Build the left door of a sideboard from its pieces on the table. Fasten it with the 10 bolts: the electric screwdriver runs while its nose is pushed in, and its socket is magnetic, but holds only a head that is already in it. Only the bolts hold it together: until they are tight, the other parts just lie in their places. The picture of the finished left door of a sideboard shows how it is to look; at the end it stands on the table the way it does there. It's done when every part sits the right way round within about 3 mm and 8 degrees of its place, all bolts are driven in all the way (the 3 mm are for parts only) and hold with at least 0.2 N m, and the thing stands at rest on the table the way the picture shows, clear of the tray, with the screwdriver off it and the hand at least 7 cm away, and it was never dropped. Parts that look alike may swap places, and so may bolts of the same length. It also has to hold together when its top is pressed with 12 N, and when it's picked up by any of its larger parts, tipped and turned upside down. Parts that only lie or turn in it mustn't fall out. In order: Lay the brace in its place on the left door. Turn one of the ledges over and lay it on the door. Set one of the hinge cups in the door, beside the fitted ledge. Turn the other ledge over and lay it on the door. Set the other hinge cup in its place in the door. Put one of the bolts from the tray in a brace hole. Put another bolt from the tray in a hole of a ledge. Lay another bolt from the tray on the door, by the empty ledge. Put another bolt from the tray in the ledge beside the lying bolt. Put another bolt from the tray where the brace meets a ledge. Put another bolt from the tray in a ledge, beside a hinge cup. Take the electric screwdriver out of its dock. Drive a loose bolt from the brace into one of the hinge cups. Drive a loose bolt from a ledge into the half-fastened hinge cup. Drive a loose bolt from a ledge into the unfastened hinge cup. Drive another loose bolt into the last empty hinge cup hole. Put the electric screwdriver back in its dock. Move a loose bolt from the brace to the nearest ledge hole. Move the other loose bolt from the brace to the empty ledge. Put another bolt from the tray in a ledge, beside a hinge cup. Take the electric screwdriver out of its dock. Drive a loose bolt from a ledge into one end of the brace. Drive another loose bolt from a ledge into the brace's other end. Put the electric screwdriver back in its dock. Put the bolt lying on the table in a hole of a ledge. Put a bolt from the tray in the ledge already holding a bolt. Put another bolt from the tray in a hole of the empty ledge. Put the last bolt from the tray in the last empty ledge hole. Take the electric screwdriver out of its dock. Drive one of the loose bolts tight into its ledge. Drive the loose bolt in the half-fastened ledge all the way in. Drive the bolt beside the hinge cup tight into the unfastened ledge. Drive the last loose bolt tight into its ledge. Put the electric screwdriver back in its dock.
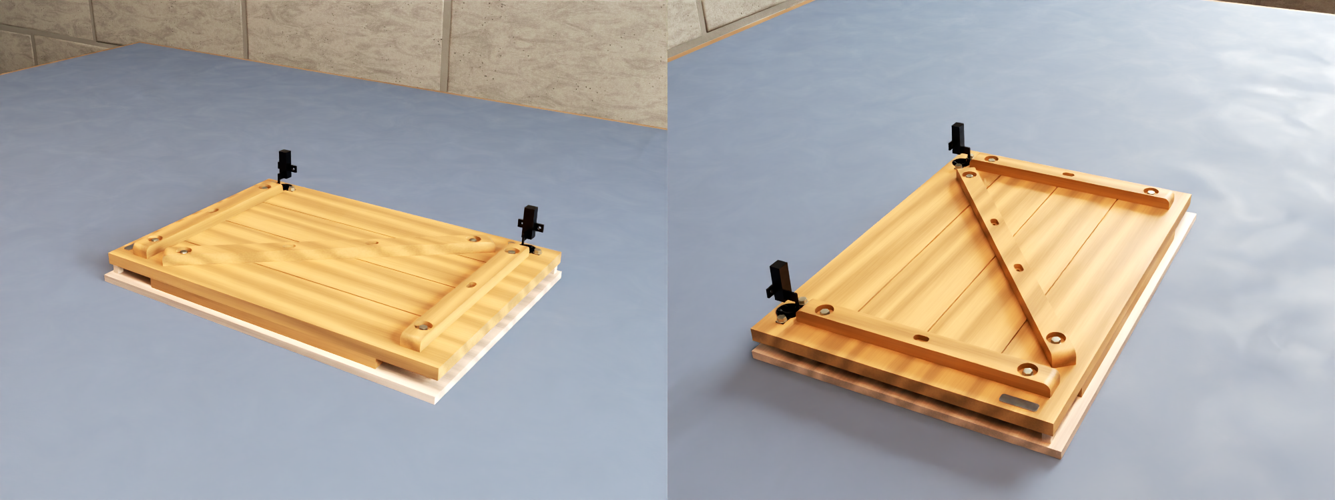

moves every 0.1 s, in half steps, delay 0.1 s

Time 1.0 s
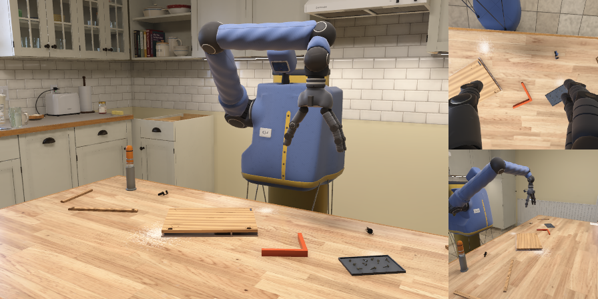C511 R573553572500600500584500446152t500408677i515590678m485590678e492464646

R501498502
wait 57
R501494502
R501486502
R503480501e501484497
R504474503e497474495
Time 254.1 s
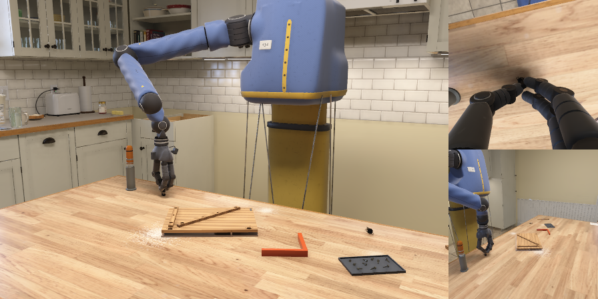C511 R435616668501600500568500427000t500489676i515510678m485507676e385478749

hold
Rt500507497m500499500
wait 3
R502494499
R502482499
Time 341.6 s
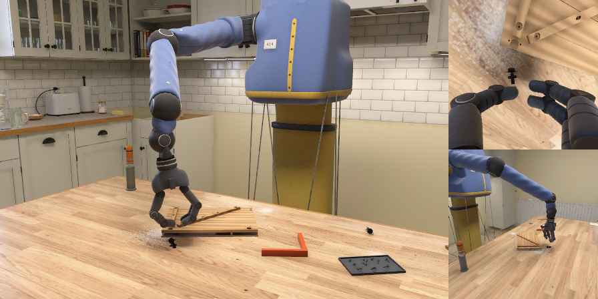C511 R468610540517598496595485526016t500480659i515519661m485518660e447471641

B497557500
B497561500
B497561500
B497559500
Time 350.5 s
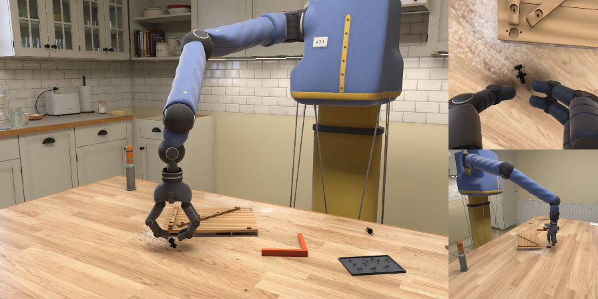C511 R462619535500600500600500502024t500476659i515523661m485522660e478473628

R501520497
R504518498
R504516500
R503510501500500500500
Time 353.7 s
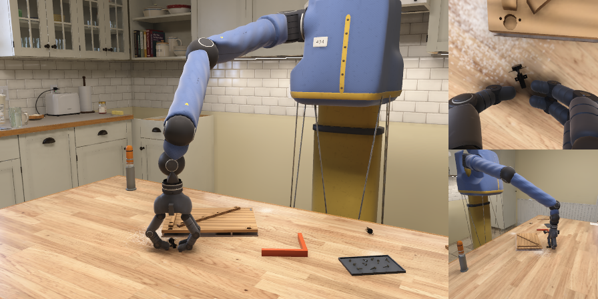C511 R462626534500600500600500501024t500476659i515522660m485522660e483480626

R504490505
hold
hold
hold
hold
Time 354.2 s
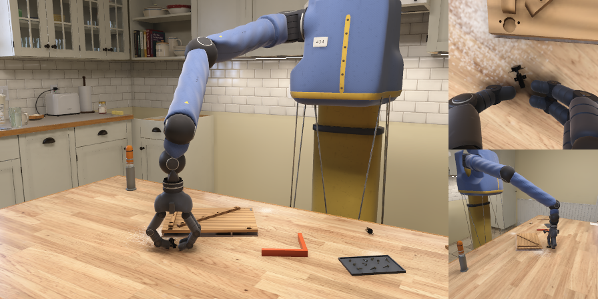C511 R463626534500600500600500501024t500476659i515522660m485522660e482479626

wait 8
Rt500504500i500498500m500498500
Rt500507500i500494500m500495500
Rm500495500
Rt500504500i500494500m500495500
Rt500503500i500494500m500495500
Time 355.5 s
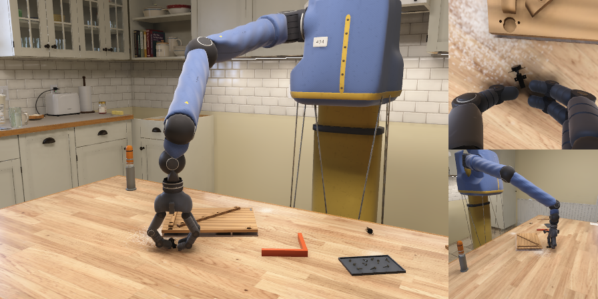C511 R463626534500600500600500501014t500481659i515518661m485518660e482479626

Ri500494500m500495500
Rt500503500i500494500m500495500
Rt500504500i500494500m500495500
Rt500504500m500495500
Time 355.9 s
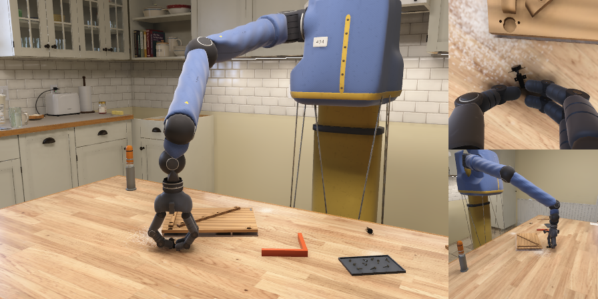C511 R463626534500600500600500501005t500484659i515512661m485513660e482479626

Rt500505500m500495500
Rt500501498i500497498m500500499
R504496503t500502497i500496497m500500499
Ri500495496m500500498
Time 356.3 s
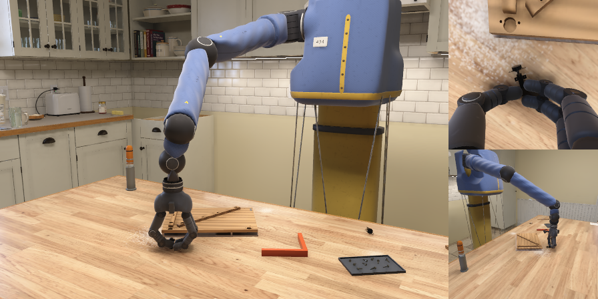C511 R463625534500600500600500501000t500487660i515510662m485508660e482479626

Rt500504498i500494497m500498499
hold
hold
hold
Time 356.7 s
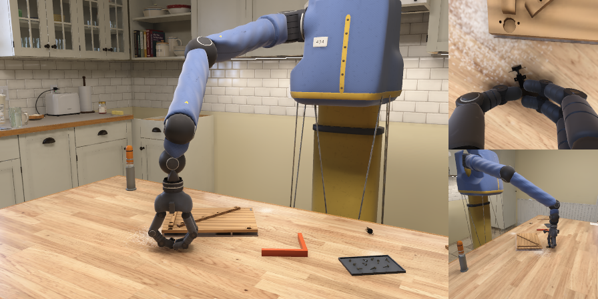C511 R463625534500600500600500501000t500486659i515510661m485507659e482479626

hold
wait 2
R502494504t500503498i500495497
R503484505m500501500
R502472508t500502499m500501501
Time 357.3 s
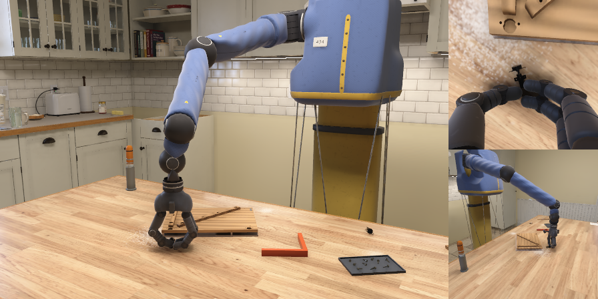C511 R463625535500600500600500501000t500486659i515510661m485507658e482479627

R501468511
R501470511i500496498m500501501
R497472512
R494474516
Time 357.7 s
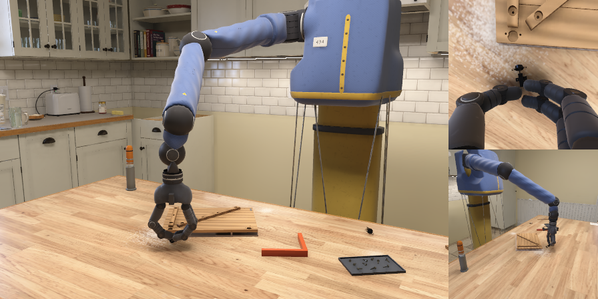C511 R462620536500600500600500501000t500486659i515510661m485508659e477474630

R495476518t500501499
R497480517
R500488509
R502494504
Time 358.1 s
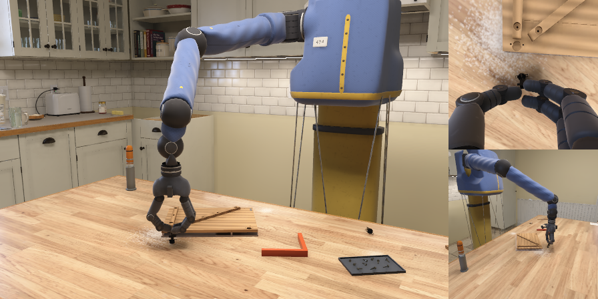C511 R461615540500600500600500501000t500486659i515509661m485508659e472470633

hold
hold
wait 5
Ri500497498
hold
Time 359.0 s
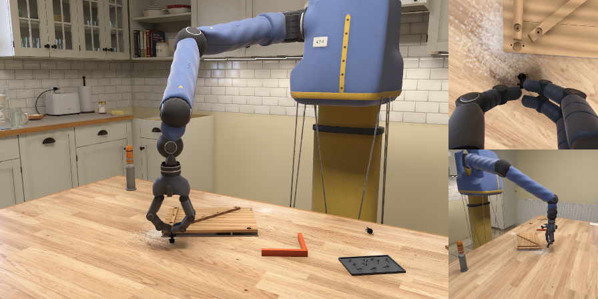C511 R461615540500600500600500501000t500486659i515509661m485508659e472470633

hold
hold
hold
hold
hold
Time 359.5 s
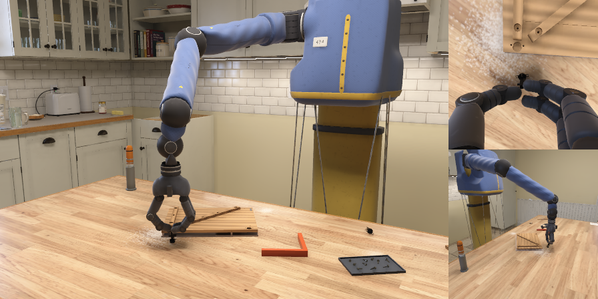C511 R461615540500600500600500501000t500486659i515509661m485508659e472470633

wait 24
R503498501493500499500
R504498500488500499500
R503498501486500498500
R505498497483500497500
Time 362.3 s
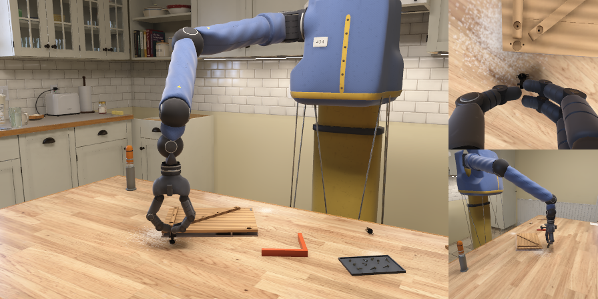C511 R461615540501600494600500501000t500486659i515509661m485508659e469470637

R504500498488502499500
hold
R504500500497500499500
R503502501
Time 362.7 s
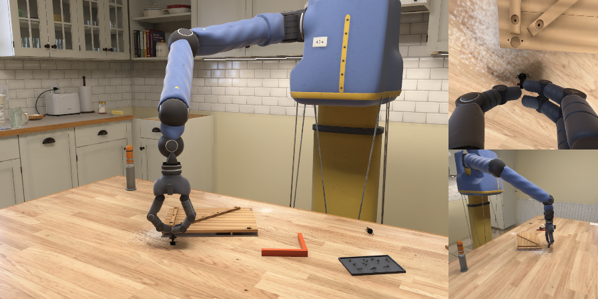C511 R461615539501599488600499501000t500486659i515509661m485508659e465470642

R501500502
hold
hold
hold
